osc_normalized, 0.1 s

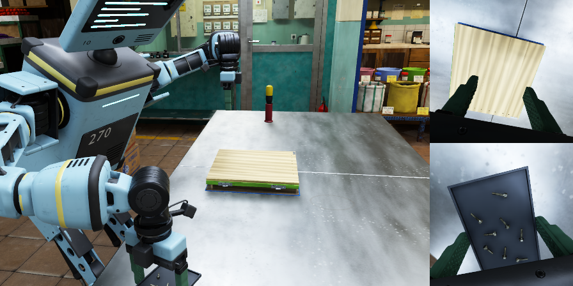R 541 -384 71, 0 0 -100, 99 -10 0, 96. L 399 302 267, 0 1 -100, -28 96 1, 66. Base. Camera 885 -832 563, -41 85 -34, 90 43 -3

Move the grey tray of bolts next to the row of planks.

[0.001, 0.000, 0.026, 0.000, 0.000, 0.000, -0.56, 0.000, 0.000, 0.000, 0.000, 0.000, 0.000, -0.21, 0.000, 0.000, 0.000]
